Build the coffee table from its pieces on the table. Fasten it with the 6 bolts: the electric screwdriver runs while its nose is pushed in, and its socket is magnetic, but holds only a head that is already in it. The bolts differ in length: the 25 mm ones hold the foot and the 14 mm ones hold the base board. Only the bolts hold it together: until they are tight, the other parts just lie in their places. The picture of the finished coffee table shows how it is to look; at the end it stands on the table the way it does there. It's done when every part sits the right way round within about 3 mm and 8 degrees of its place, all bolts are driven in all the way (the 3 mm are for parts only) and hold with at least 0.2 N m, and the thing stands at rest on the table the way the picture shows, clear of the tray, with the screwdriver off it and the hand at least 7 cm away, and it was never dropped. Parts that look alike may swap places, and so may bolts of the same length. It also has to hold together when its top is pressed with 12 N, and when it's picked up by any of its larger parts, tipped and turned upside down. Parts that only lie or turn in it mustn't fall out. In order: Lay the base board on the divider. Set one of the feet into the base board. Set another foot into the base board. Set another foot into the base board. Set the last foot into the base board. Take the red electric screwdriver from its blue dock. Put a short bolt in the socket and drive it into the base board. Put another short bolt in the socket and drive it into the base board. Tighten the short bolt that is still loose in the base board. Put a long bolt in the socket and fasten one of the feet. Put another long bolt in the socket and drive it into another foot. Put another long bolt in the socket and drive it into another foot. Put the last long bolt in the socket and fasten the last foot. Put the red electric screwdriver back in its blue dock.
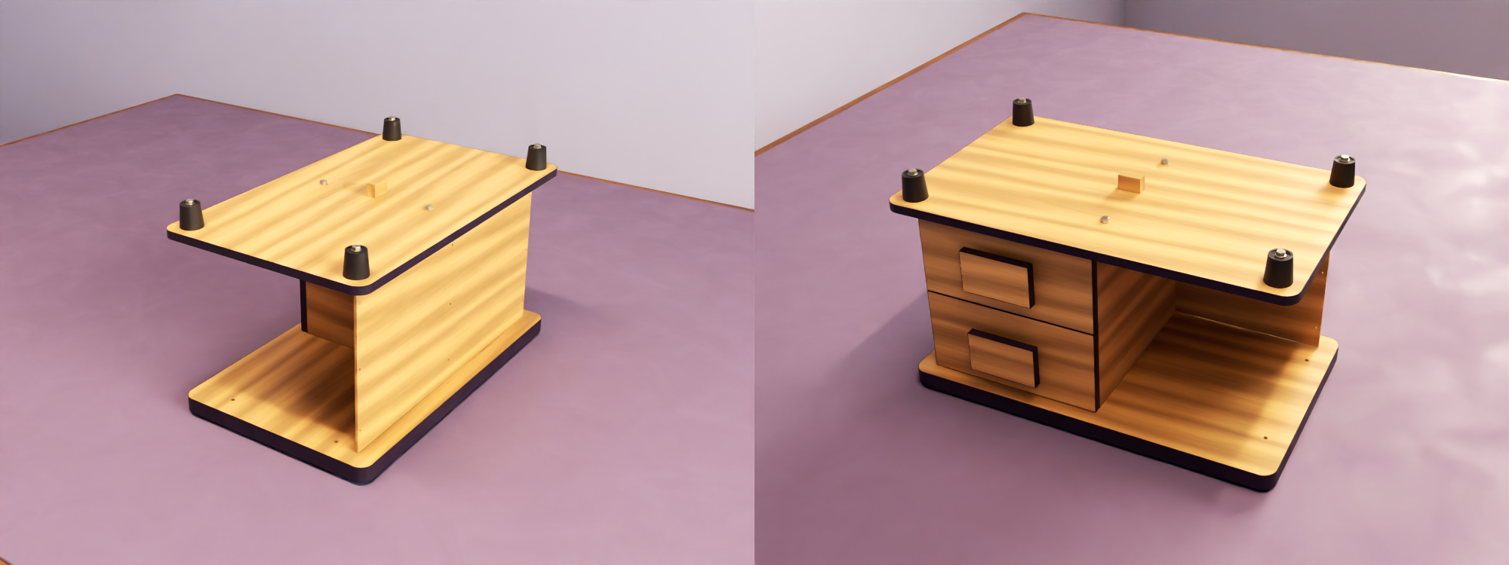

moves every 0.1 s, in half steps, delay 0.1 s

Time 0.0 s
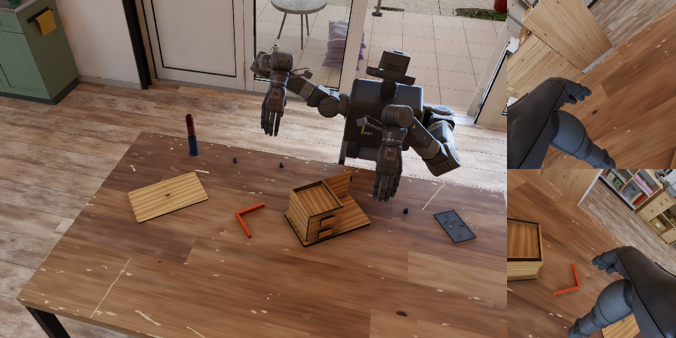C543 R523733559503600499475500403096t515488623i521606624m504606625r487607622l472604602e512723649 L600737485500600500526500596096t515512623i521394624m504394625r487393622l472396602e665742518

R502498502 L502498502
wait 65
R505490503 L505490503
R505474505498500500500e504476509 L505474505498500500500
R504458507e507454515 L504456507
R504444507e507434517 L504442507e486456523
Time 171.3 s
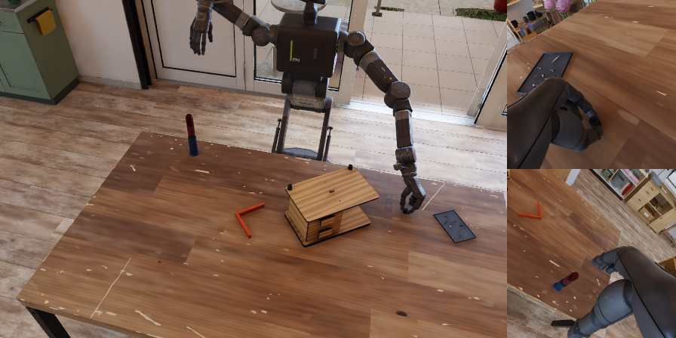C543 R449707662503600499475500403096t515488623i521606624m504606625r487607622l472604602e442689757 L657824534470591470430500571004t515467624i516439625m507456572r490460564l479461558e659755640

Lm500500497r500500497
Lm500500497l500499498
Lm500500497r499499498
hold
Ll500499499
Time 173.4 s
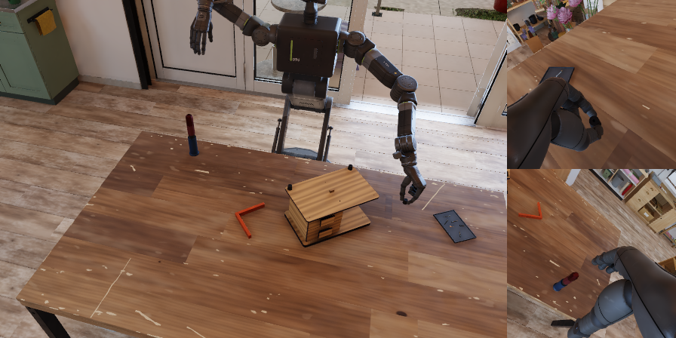C543 R449707662502600499475500403096t515488623i521606624m504606625r487607622l472604602e442689757 L649804532470591470430500571004t516466624i516439625m507456567r490458559l479459554e663746640

L443410479
L445410480
L441412481500500500500
L439414480
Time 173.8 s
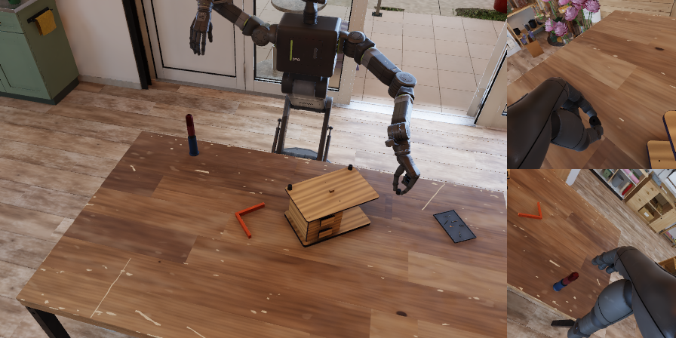C543 R449707662503600499475500403096t515488623i521606624m504606625r487607622l472604602e442689757 L636783527470591470430500571004t516466624i516439625m507456567r490458559l479459554e658740635

L432420477e451462469
L423434471
L420462469
L423502472
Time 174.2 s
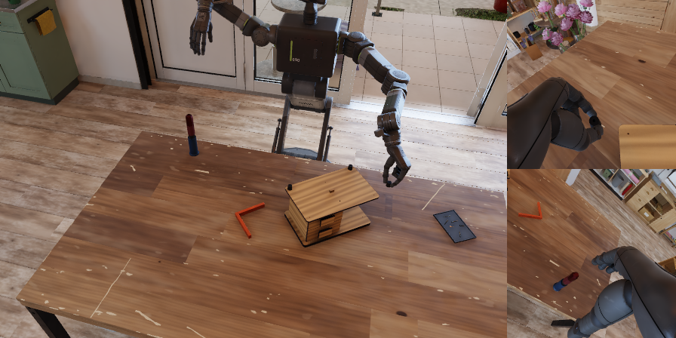C543 R449707662503600499475500403096t515488623i521606624m504606625r487607622l472604602e442689757 L622772522470591470430500571004t516466624i516439625m507456567r490458559l479459554e645734628

L443532481
L470538492
L494526499
hold
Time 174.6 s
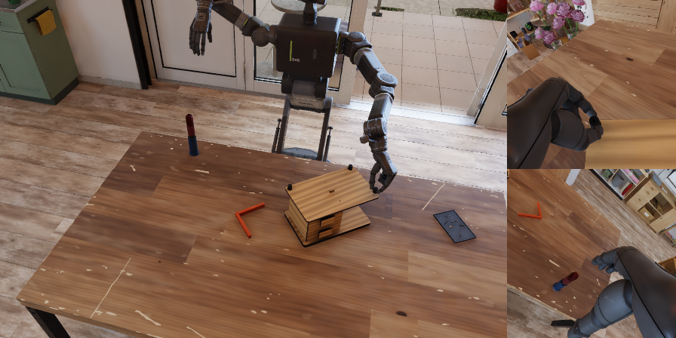C543 R449707662503600499475500403096t515488623i521606624m504606625r487607622l472604602e442689756 L613779519470591470430500571004t516466624i516439625m507456567r490458559l479459554e636736626

Lt501494498
hold
hold
hold
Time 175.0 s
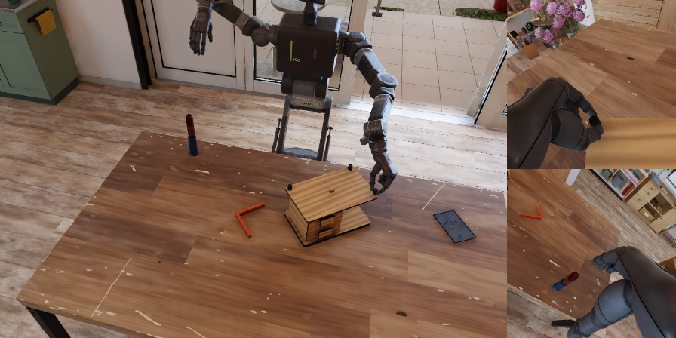C543 R449707662503600499475500403096t515488623i521606624m504606625r487607622l472604602e442689757 L614779519470591470430500571003t516466624i516439625m507456567r490458559l479459554e636737626

hold
hold
hold
L500498502
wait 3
L502498502
hold
hold
L500502502
L498508502
L500510502
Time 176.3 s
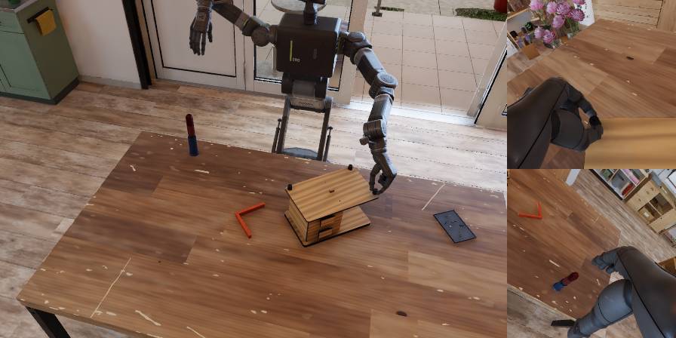C543 R449707662503600499475500403096t515488623i521606624m504606625r487607622l472604602e442689757 L613780519470591470430500571003t516466624i516439625m507456567r490458559l479459554e636737626

L502508502t501495499i500504499
Lt500498500i500502500
Lt500501500i501500500
Li500499500
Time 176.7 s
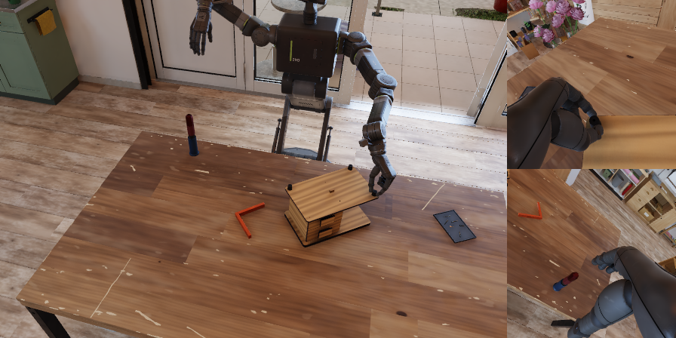C543 R449707662503600499475500403096t515488623i521606624m504606625r487607622l472604602e442689757 L613782519470591470430500571005t516467624i516438626m507456567r490458559l479459554e636738626

Lt500502500i500498500
Lt500502500i499498500
Lt500504500i500496500
Lt500505500m500500503r500501503l500501502
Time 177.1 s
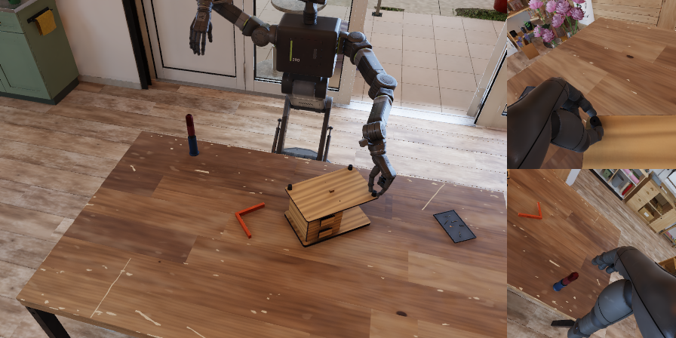C543 R449707662503600499475500403096t515488623i521606624m504606625r487607622l472604602e442689757 L613782519470591470430500571008t516469624i515436625m507456567r490458559l479459554e636738626

Lm500500505r500502503l500501504
Lm499500506r500501505l500501504
Lt499502500r500500504l500501503
Li499499500r500500502l500500502
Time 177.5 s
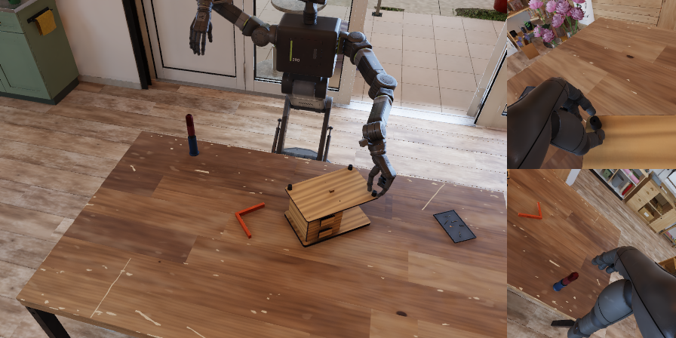C543 R449707662503600499475500403096t515488623i521606624m504606625r487607622l472604602e442689757 L613782519470591470430500571013t516473624i516433625m506456572r490460563l479461558e636738626

Lm500500501r500500502
Lm500500501l500500501
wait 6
L503492504
L505484507
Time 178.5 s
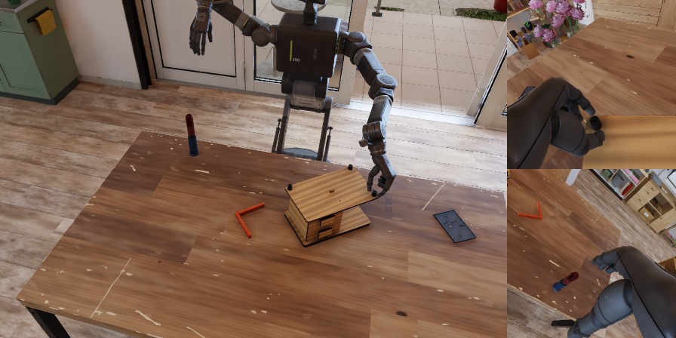C543 R449707662503600499475500403096t515488623i521606624m504606625r487607622l472604602e442689757 L613781519470591470430500571015t515474624i515432625m506456574r490460566l479461559e636738627

L513468512
L515456515
L518446519e536474509
L516446519
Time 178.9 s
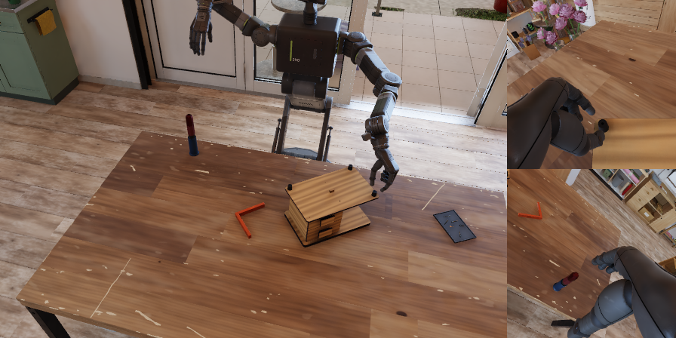C543 R449707662503600499475500403096t515488623i521606624m504606625r487607622l472604602e442689757 L616773522470591470430501571015t515474624i515432625m506456574r490460566l479461559e642734628

L514458518
L509474513
L505486507
hold
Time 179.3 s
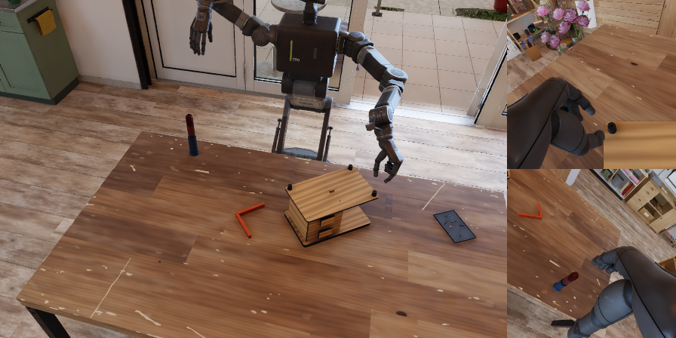C543 R449707662503600499475500403096t515488623i521606624m504606625r487607622l472604602e442689757 L618767525470591470430500571015t515474624i515432625m506456574r490460566l479461559e646732629

hold
hold
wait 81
B502502500
B507507500
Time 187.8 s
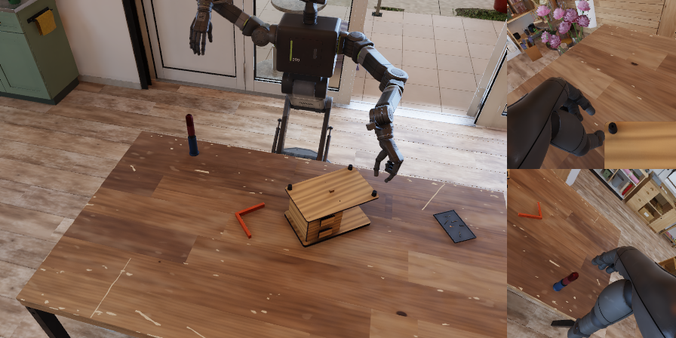C543 R449707662503600499475500403096t515488623i521606624m504606625r487607622l472604602e443689756 L618767524470591470430500571015t515474624i515432625m506456574r490460566l479461559e647732629

B515515500
B523524499
B530532499
B535537499
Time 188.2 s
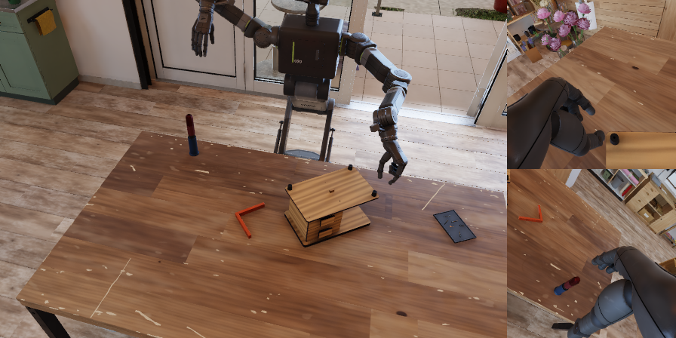C543 R454707654503600498475499403096t515488623i521606624m504606625r487607622l472604602e450688745 L623766516471591470430501571015t515474624i515432625m506456574r490460566l479461559e654732617

B539541500
B543545499
B546547499
B546547499
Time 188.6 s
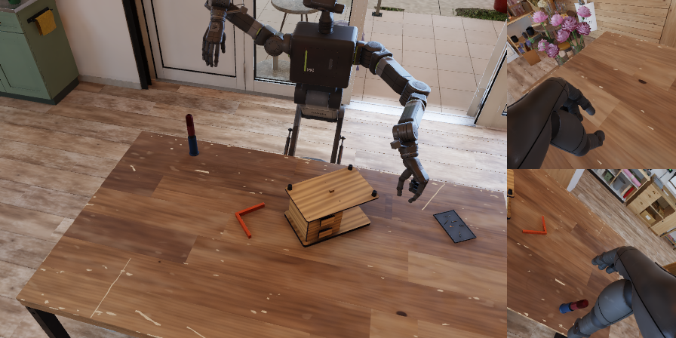C543 R470707628503600499475499403096t515488623i521606624m504606625r487607622l472604602e464689723 L638767490470591470430501571015t515474624i515432625m506456574r490460566l479461559e667732594

B543546499
B541544499
B537539499
B533534500
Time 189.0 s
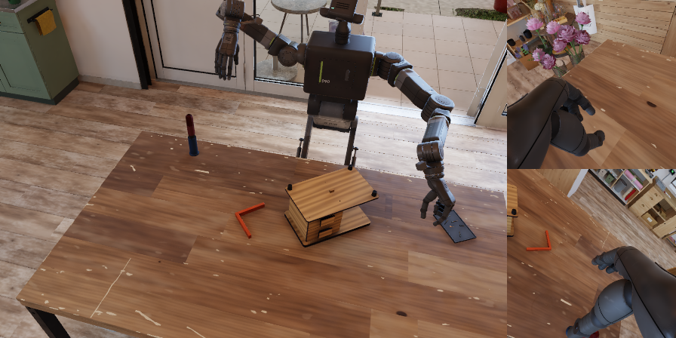C543 R483707607502600499474500403096t515488623i521606624m504606625r487607622l472604602e477689701 L651768469470591471430500572015t515474624i515432625m506456574r490460566l479461559e681732572

B527528500
B519520500
B512513499
hold
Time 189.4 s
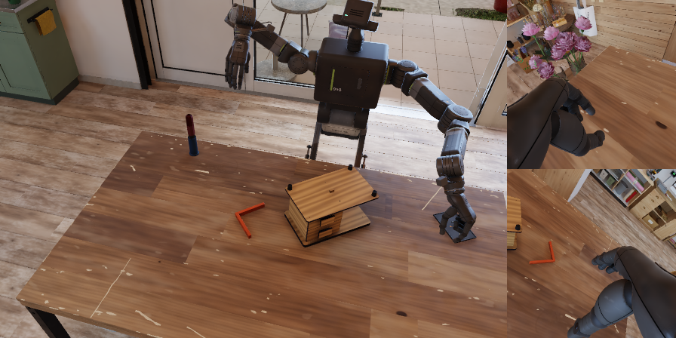C543 R491707594502600499474500403096t515488623i521606624m504606625r487607622l472604602e484690690 L659768455470591471430500572015t515474624i515432625m506456574r490460566l479461559e688732560

hold
hold
hold
hold
